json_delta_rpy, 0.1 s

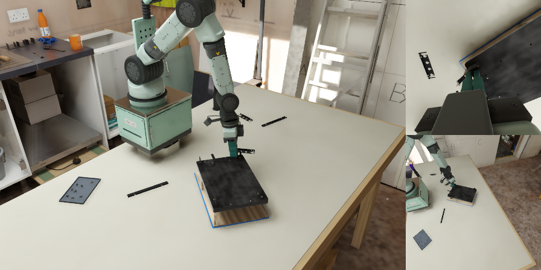R 380 53 93, 10 6 -99, 53 -85 0, 6. Camera 1074 -875 838, -59 64 -50, 75 66 -3

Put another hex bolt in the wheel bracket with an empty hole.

{"arm": {"position": {"x": 0.1, "y": 0.1, "z": -0.5}, "grip": 0.00}}
